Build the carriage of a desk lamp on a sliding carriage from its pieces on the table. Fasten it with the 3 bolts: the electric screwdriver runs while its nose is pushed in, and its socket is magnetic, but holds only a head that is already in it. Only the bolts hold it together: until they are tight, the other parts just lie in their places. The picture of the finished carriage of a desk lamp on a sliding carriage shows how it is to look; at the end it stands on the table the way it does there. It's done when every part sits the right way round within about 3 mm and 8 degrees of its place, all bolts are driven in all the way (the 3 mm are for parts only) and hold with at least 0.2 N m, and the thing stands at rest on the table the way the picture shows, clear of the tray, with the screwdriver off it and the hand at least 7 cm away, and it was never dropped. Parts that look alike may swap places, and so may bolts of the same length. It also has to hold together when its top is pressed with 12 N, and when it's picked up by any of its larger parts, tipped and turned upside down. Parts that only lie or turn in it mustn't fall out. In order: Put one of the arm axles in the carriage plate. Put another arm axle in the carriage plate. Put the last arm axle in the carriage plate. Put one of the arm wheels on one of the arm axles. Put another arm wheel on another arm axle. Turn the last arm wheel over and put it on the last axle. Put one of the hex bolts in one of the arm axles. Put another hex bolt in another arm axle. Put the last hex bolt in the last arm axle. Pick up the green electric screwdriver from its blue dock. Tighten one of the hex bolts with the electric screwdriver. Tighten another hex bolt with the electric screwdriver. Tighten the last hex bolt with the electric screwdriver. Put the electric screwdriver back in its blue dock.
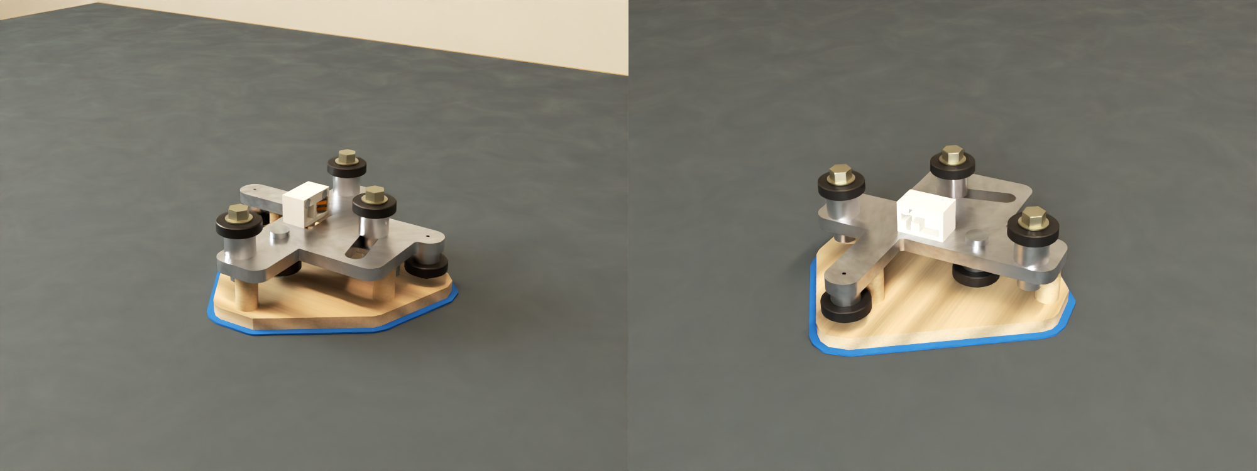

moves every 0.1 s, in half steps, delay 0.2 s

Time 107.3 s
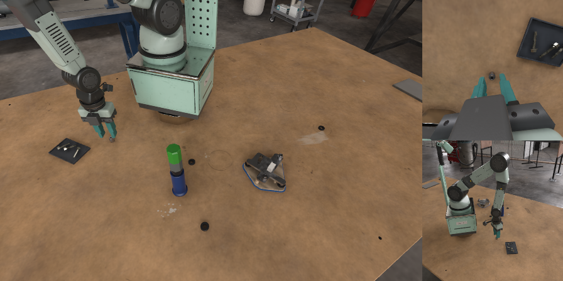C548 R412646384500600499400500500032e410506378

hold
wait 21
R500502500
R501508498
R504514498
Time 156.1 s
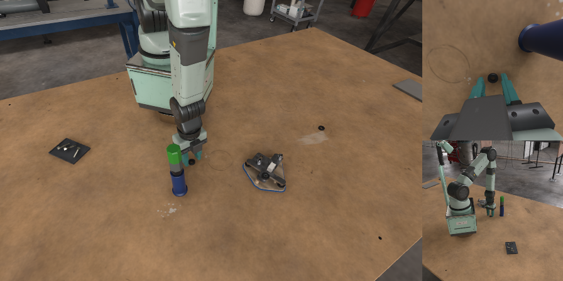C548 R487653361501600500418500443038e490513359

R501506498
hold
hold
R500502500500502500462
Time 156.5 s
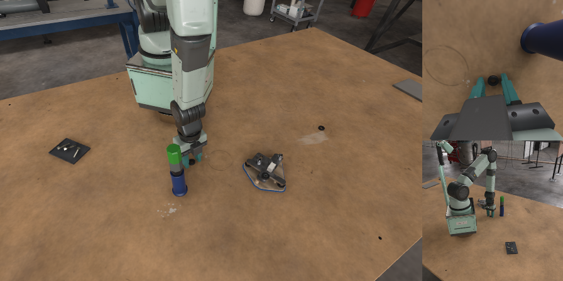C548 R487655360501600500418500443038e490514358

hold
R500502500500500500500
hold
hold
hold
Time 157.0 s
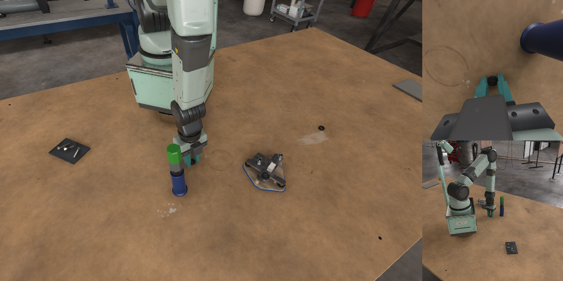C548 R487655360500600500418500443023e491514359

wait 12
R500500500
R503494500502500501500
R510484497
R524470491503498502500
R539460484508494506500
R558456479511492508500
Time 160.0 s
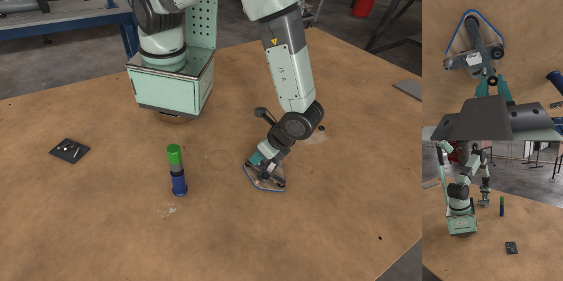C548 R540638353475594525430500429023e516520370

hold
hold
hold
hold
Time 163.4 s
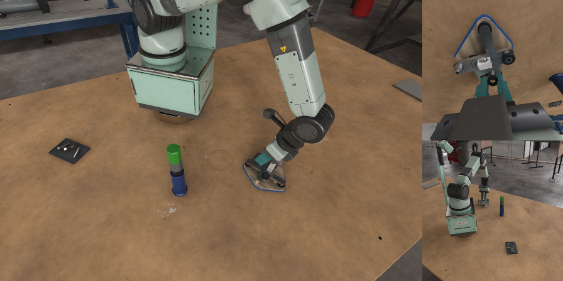C548 R543640354473593526431500428023e517523370

R498504503
R496502505498500499500
R496500505495500496500
R498500503492500491500
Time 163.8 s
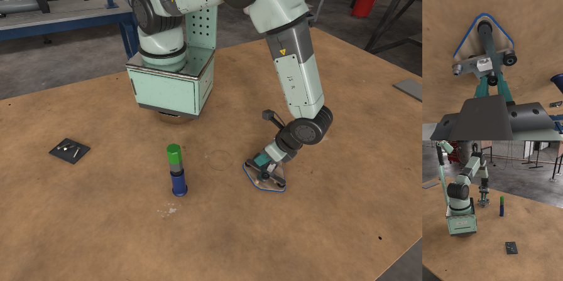C548 R542641354473593526431500428023e517523370

R498502503488500486500
R497502500483500482500
R496502502482500481500
R496502502482500481500
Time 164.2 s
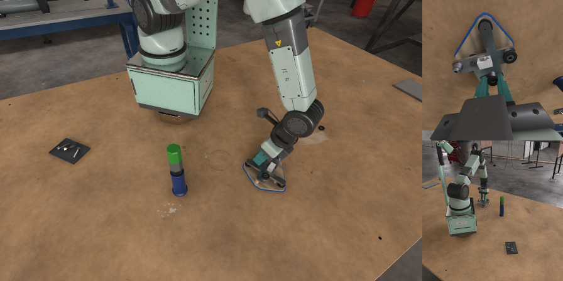C548 R542641355482597517431500428023e515517372

R498502503483500482500
R499502502485500484500
R500502500486500485500
R501502498490500490500
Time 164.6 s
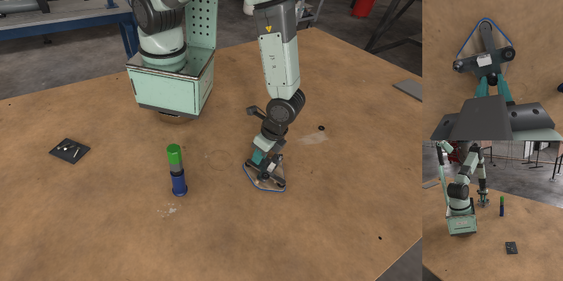C548 R541642355495600505431500428023e514511375

R504502495
R505502496
R504504498
hold
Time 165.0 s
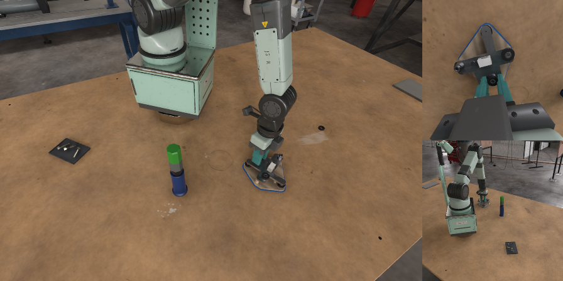C548 R542642355500600500431500428023e514510376

R500504500
hold
hold
hold
hold
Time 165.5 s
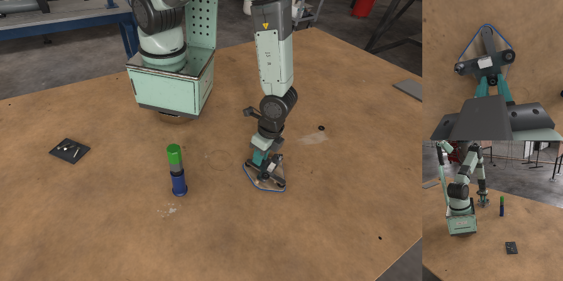C548 R542643355500600500431500428023e514510376

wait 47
R500504500500500500515
R500504500500500500510
hold
hold
hold
R500494500
R500488500
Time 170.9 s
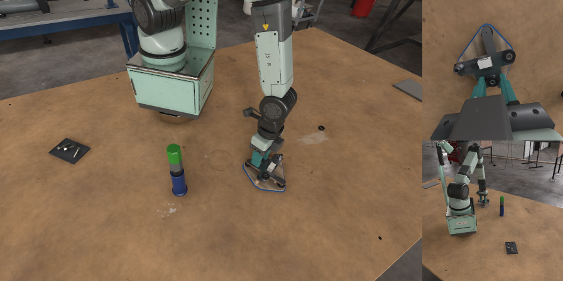C548 R542643355500600500431500428033e514511376

R508478506
R519472512
R536470525
R554470538500500500505
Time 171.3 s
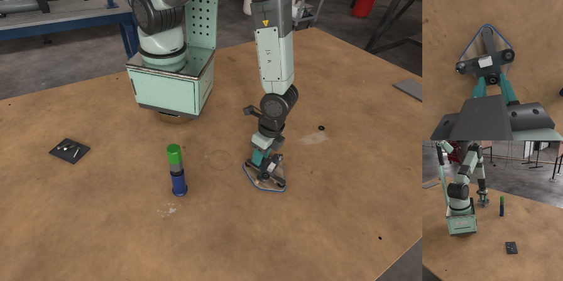C548 R544639356500600500431500428033e514508378

R571476548500498500500
R582484554
R587494557500498500500
R587500560
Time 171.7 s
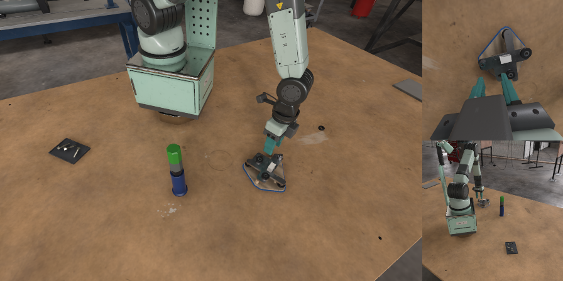C548 R556634364500600500431500427038e520506387

R589504564500498500500
R587506560500498500500
R587512560
R590518560500498497500
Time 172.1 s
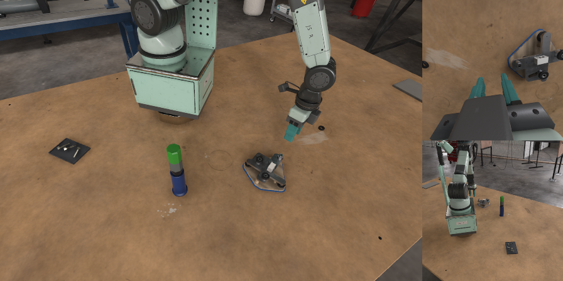C548 R578634379499600500432499426038e531512397

R584524555
R582528554500498500500
R579534554500496500500
R578540556
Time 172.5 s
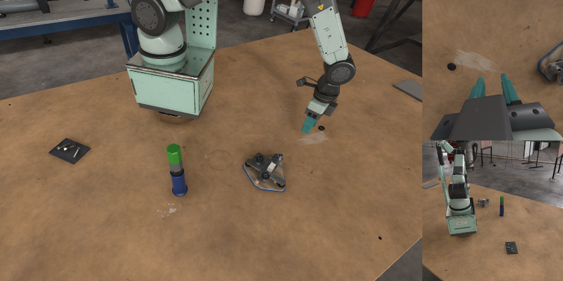C548 R594638389500600500433500426038e540523405

R570540550
R561538543
R543530529
R528520519501498498500
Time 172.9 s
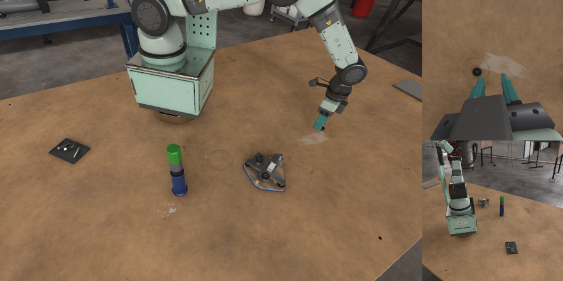C548 R612647402500600500434499425038e548539412

R514510508
hold
hold
R500500500
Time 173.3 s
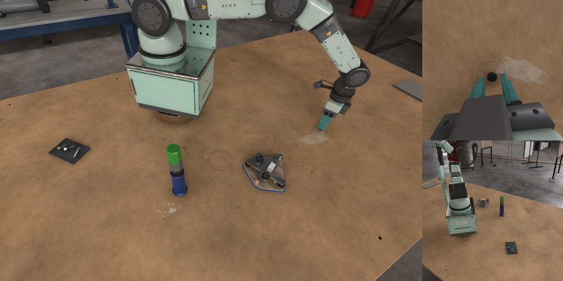C548 R615650404500600500435500424038e550544414

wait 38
R500502500
R502506501
R502512501
R500518500
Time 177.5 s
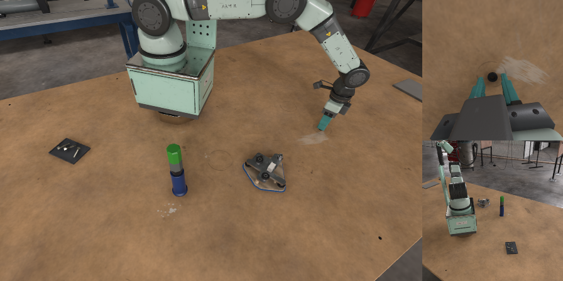C548 R616651404500600500435500424038e550545414

R500518500
R500514500
R500508500
hold
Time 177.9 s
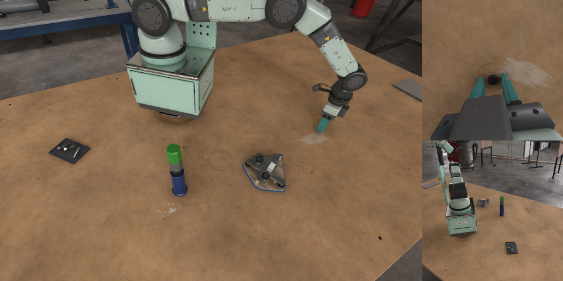C548 R615655404500600500435500424038e550548414

R503500500500500500462
hold
hold
R499500502
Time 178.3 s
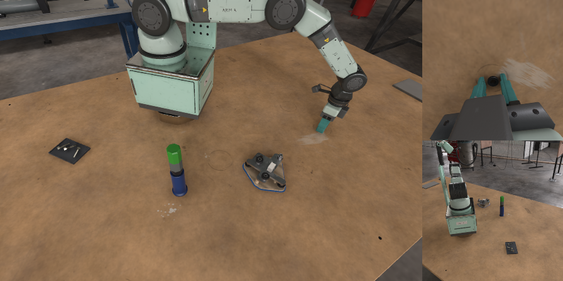C548 R616655404500600500435500424024e550548414

hold
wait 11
R500498500
R498492499500502500500
R490484493500506500500
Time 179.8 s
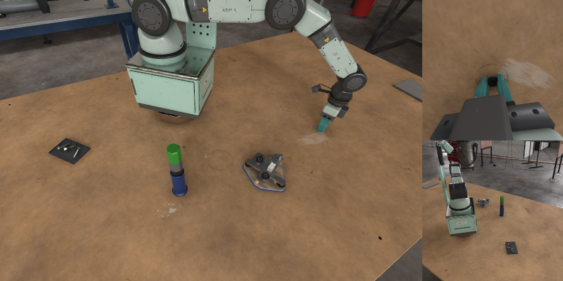C548 R616654404500600500435500424023e550548414

R480476483500512500500
R469468474500520500500
R457462463500526500500
R452462454500532500500
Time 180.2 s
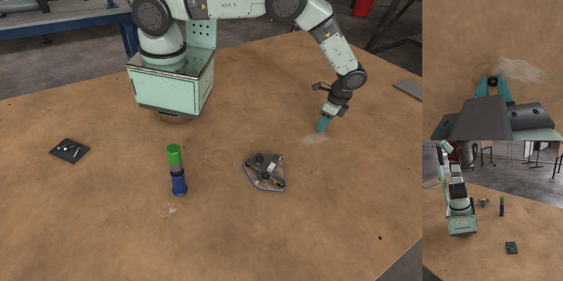C548 R612649401500600500428500430023e548540412

R449466452499534502500
R446470452499536502500
R444474451500536500500
R446478452500536500500
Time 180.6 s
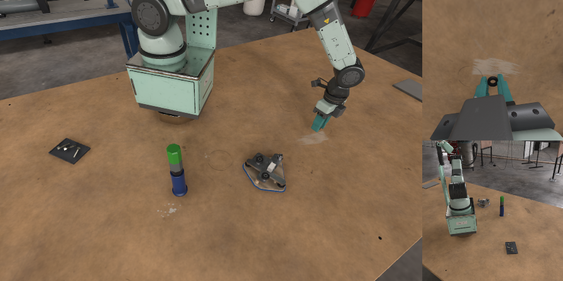C548 R600642391500600499413500451023e543527408

R444480451502536501500
R444482451502536501500
R446484452500536500500
R445486449499536502500
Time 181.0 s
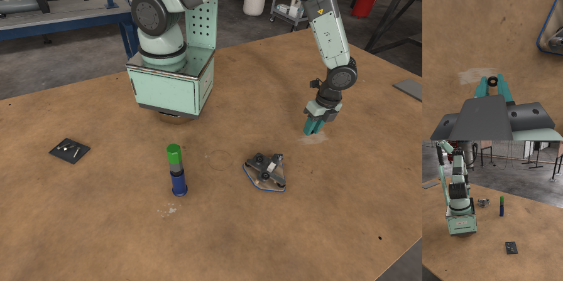C548 R589638381500600500403501476023e538519403

R447488451499536502500
R447492453500536500500
R446492452500536500500
R446496452500536500500
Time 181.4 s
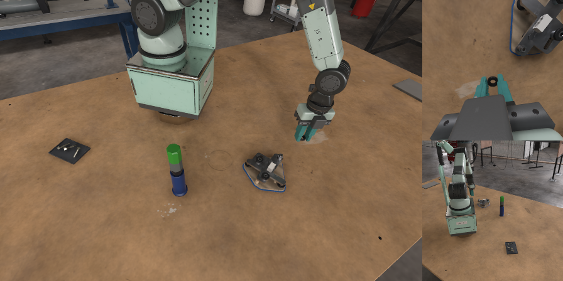C548 R575635369500600500400500506023e533514399

R446500452500536500500
R445504454500536500500
R447504453499536502500
R444506451499536502500
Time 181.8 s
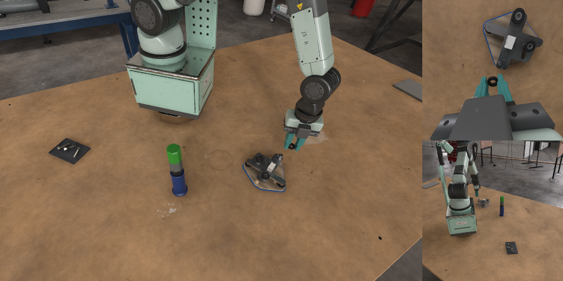C548 R565635360500600500405501530023e528511393

R446510452500534500500
R447514453500532500500
R455516459500530500500
R466514469500524500500
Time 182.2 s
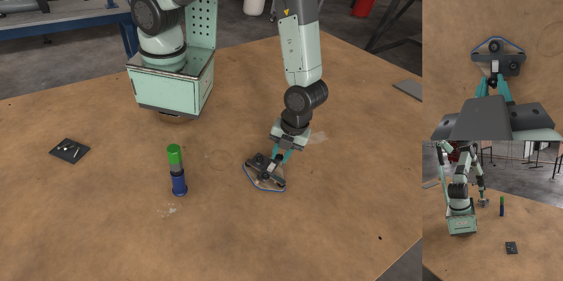C548 R552637348500600499417500556023e525512387

R477510480500514500500
R487506490500506500500
hold
R498500499500502500500
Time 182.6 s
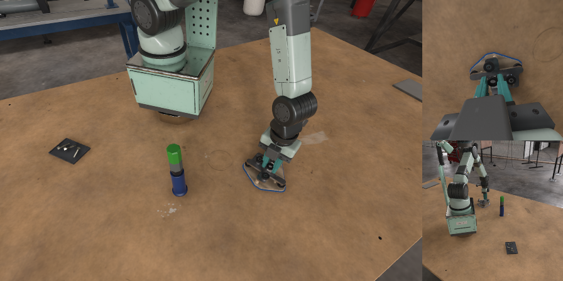C548 R548639345500600500423500563023e523513383

R501500498
hold
hold
hold
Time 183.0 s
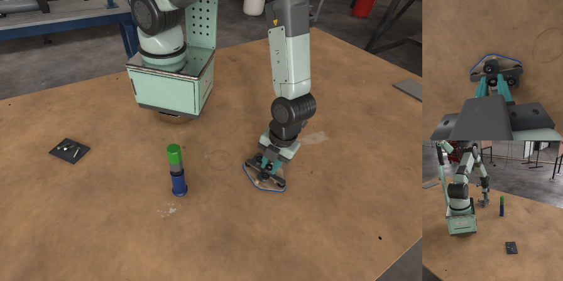C548 R548639345500600500423500564023e523513383

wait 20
R500502500500500500508
R501508498
R501514498
R501514498
R502512501
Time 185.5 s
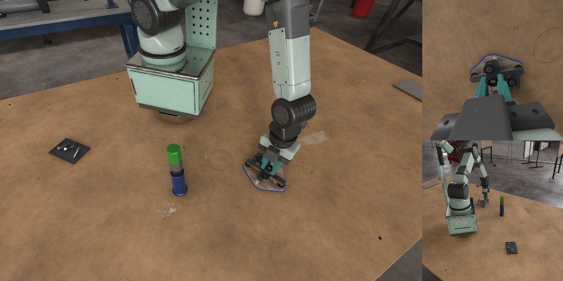C548 R548641344500600500423500564024e523514383

R503510502
R504510505500498500508
R504508508
R506506509
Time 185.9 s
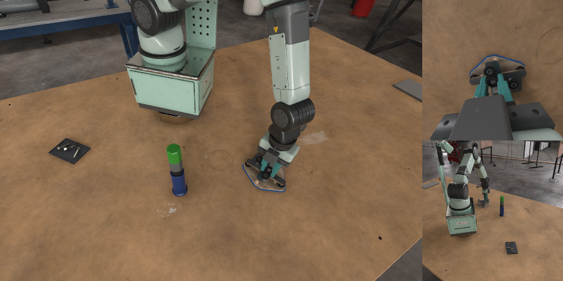C548 R548643344500600499423500563024e524516382

R506502509
R504500508
hold
R502496504
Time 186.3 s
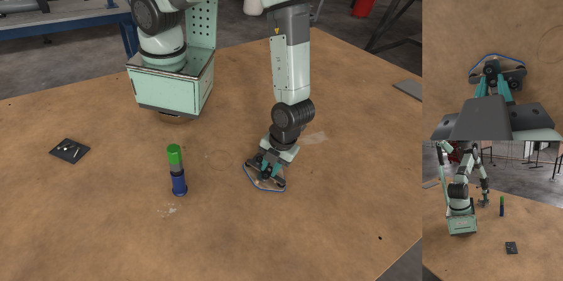C548 R549643345500600499423500563024e525516383

R500488503
R502480501
R503478502
R507480508
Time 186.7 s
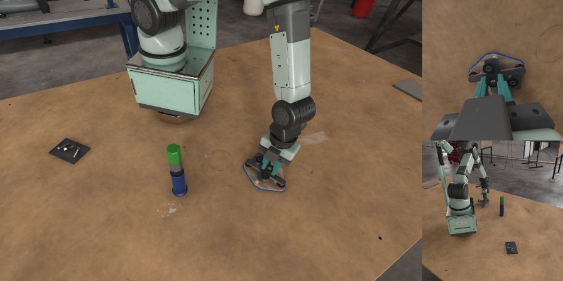C548 R549641346500600500423500563024e524514383

R514488518
R521496526
R523502530
R521508528
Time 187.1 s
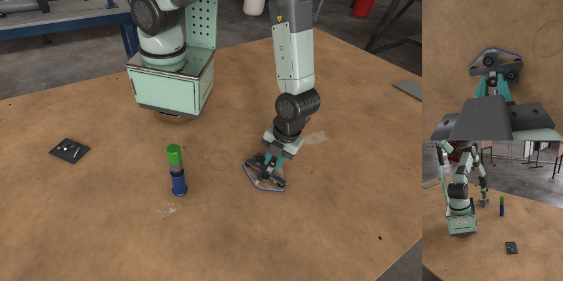C548 R552638349500600500423500563024e525512387

R517514520
R509518512
R502514501
R498508496
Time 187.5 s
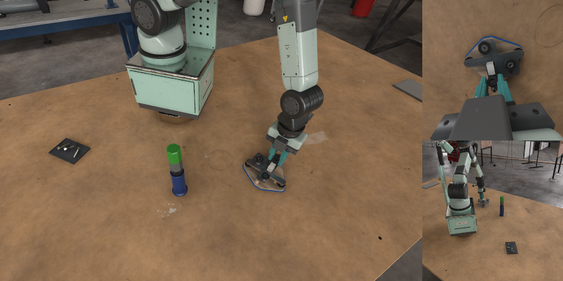C548 R555641353500600500423500563024e528514389

R495502494
R493498492
R493496492
R493496490
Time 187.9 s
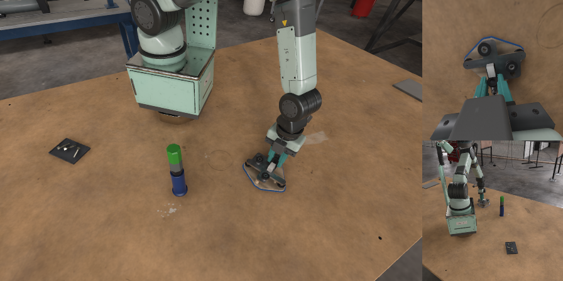C548 R554642352500600500423500563024e528515388

R493498490
R493498490
R493502490
R492504491
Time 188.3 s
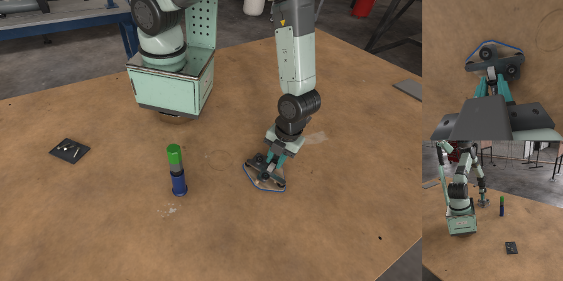C548 R553641351500600500423500563024e526514387

R492506491
R493508492
R496508495
hold
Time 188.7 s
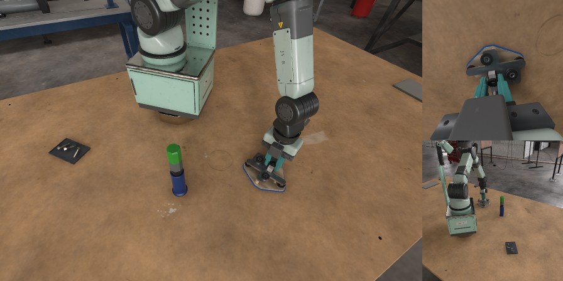C548 R551642349500600500423500563024e526515385

hold
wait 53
R500500500500500500490
R500498500
R500492503503500500500
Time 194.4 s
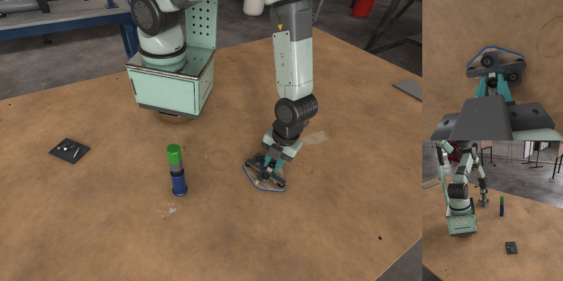C548 R551643348500600500423500563024e526515385

R505486506506500495500
R512484511510500490500
R517486518517498488500
R520490523521496486500
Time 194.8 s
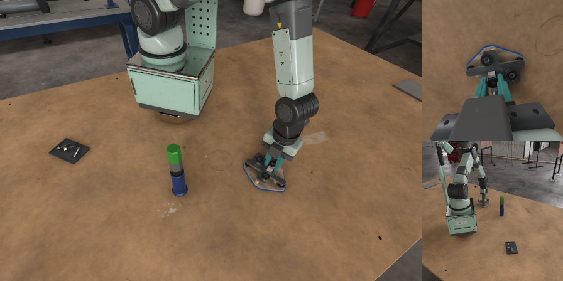C548 R552641350502600503423500563023e523513383

R524496525523496482500
R526500529526496479500
R524502525522496481500
R518504519518498486500
